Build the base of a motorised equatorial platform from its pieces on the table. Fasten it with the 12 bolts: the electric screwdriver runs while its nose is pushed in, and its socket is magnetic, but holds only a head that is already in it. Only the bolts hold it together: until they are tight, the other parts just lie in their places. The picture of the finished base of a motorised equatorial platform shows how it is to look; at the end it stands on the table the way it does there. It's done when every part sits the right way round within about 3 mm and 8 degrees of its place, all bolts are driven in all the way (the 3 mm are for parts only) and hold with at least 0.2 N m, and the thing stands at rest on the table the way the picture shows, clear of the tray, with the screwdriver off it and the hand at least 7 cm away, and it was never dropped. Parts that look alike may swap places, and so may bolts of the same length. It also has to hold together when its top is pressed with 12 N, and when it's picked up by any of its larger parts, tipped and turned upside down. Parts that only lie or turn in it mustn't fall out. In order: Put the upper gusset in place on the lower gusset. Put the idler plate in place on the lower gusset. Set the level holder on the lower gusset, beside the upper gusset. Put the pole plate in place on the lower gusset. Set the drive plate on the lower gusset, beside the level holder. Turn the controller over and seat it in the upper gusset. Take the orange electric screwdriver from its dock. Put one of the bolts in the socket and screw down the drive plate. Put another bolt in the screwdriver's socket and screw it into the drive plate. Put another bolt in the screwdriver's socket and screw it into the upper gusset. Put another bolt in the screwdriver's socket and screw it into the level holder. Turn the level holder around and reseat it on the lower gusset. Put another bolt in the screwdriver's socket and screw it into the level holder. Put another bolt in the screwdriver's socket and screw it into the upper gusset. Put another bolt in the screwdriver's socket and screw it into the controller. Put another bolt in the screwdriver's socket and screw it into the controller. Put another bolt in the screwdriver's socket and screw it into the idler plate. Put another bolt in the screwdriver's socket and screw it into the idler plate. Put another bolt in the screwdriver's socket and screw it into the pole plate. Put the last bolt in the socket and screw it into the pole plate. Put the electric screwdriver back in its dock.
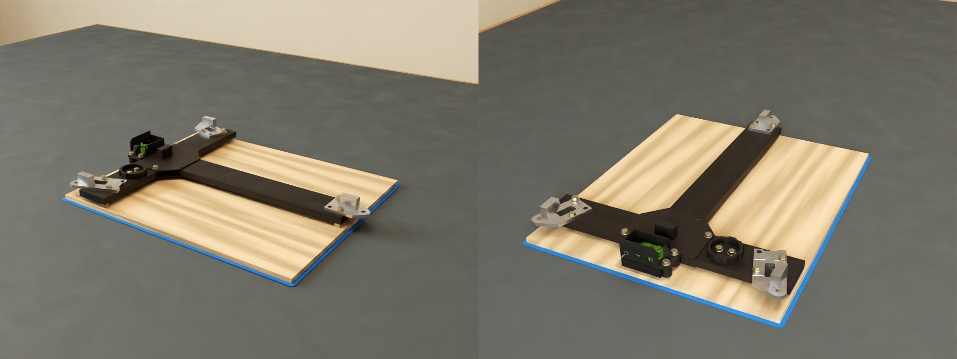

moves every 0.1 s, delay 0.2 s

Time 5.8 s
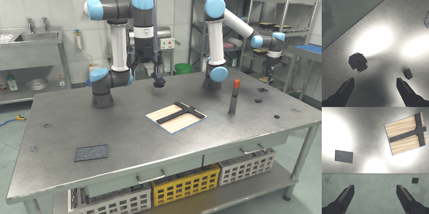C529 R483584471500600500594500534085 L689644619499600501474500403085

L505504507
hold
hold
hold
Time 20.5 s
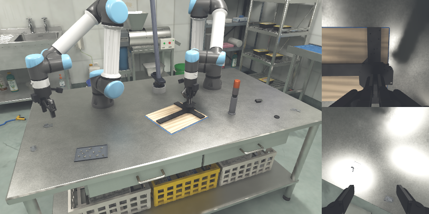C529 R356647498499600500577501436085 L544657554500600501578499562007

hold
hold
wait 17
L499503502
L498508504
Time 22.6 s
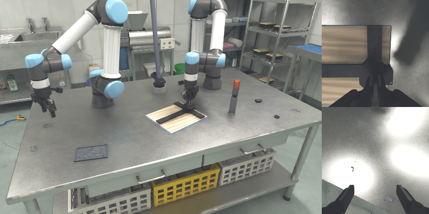C529 R356647498500600500577501436085 L544659554500600500578500562007

L499510504
L499509503
L499507501
L500504499
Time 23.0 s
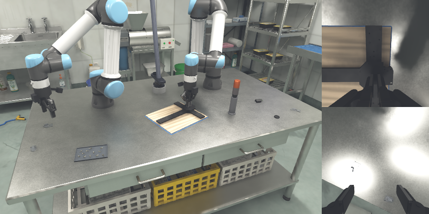C529 R356647498500600500577501436085 L544662556500600500578500562007

L501503498
L501502497
L501502497
hold
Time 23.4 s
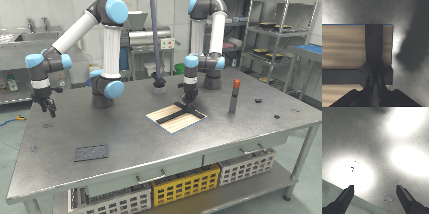C529 R356647498500600500577501436085 L544664555500600500578500562007

L500502499
L500503500
L500502500500500500500
hold
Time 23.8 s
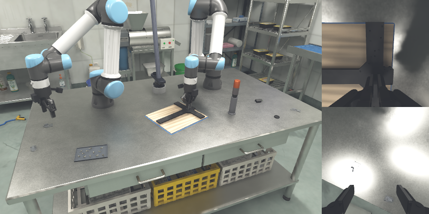C529 R356647498500600500577501436085 L544665555500600500578500562007

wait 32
R499501501500501500492 L500503500500500500514
R496504504 L500503500500500500508
R491508508500501500484
R487513512500502500500
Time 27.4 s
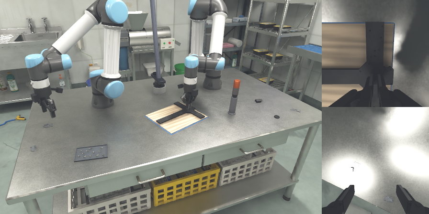C529 R356647498500600500577501436077 L544665555500600500578500562018

R483517516500503500480 L500497500
R480519519500504500500 L500491500
R479518520500504500485 L502484499500499500508
R480517519500504501500 L506476496500496500500
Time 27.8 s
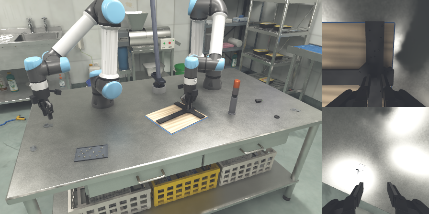C529 R350653503500600500575500434038 L544665555500600500578500562021

R483515516500503501495 L512475490500491500514
R488510511500502501500 L524485480501482500500
R493506507 L534496472501476500512
L537500469500474500500
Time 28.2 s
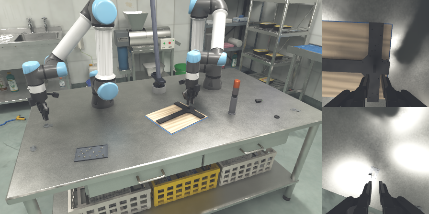C529 R343660511500600500571500430017 L545657553500600499575501566027

L537499469500473499512
L537499471500473499500
L537498472500473500511
L537497472500473500500
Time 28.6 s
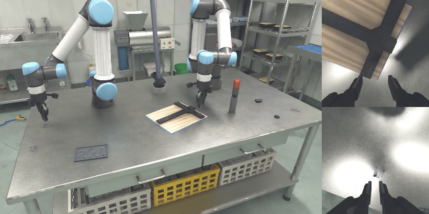C529 R340662513500600500570500429017 L562655539500600500542500591064

L537496471500473499500
L536496469500473499500
L534497469500474499510
L535498468499474499500
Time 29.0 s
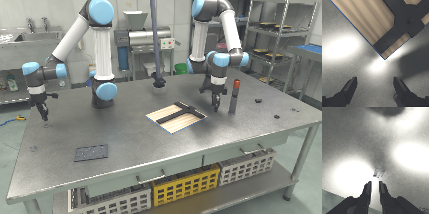C529 R340662513499600500570500429017 L579654527500600500502500600076

L538497470499473500500
L542496475500471500500
L545496484500471500500
L545497496500471499500
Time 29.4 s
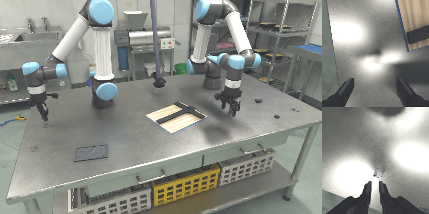C529 R340662513499600500570500429017 L595652513500600500461500592085

L545498507500471499500
L544497515499473499500
L544496519499473500500
L543496519500474500500
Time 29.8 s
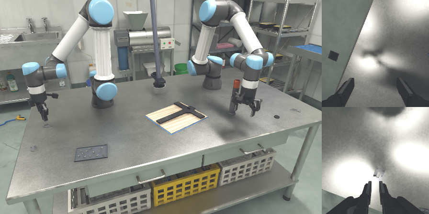C529 R340662513500600500570500429017 L615651510500600501425500566085

L544497518501474500500
L545499518501473499500
L544500518500473499500
L544500518500474499500
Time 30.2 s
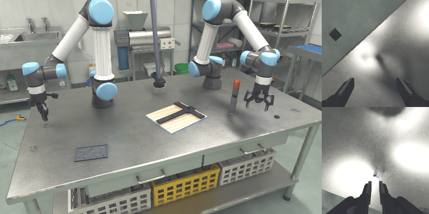C529 R340662513500600500570500429017 L634649518500600500404500530085

L543499518500474500500
L543498518500473500500
L542497517501474500500
L540498515501477499500
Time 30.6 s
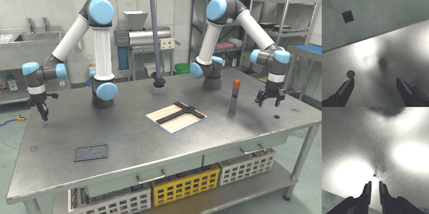C529 R340662513500600500570500429017 L654649526500600500401500488085

L534499512500480499500
L524499509500486500500
L515498506501491500500
hold
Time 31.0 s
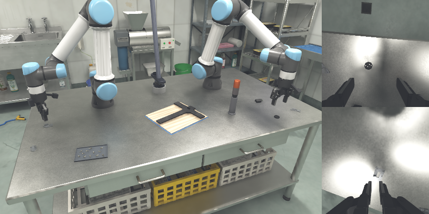C529 R340662513500600500570500429017 L671648533500600500411500454085

L501500501
hold
hold
hold
